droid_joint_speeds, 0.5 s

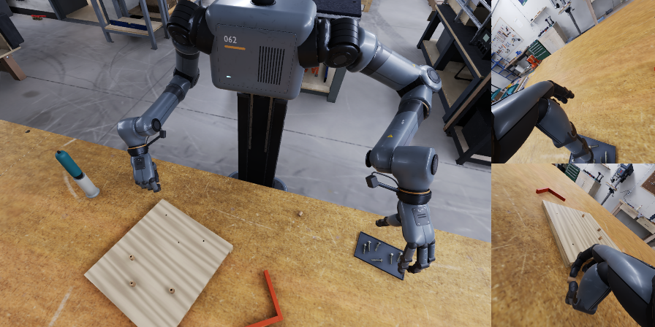R joints -31 22 1 128 39 -65 -20, 362 -292 806, -7 9 -99, 92 40 -3, 1, tips 17 33 107, 25 56 109, 6 45 63, -14 43 56. L joints -24 66 5 127 31 -65 58, 456 446 951, 0 0 -100, -90 -43 0, 96, tips 17 13 122, 29 -106 123, 6 -107 125, -18 -107 121. Torso joints 708. Base. Camera 780 136 1542, -63 -15 -76, -25 97 2

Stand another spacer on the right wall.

[0.25, 0.12, -0.24, -0.04, -0.18, 0.15, -0.32, 1.00, 0.000, 0.000, 0.000, 0.000, 0.000, 0.000, 0.000, 0.000, 0.000, 0.000, 0.000, 0.000, 0.00, 0.00, 0.01, 0.00, 0.01, 0.00, 0.00, 0.00, 0.000, 0.000, 0.000, 0.000, 0.000, 0.000, 0.000, 0.000, 0.000, 0.000, 0.000, 0.000, -0.003, 0.000, 0.000, 0.000]
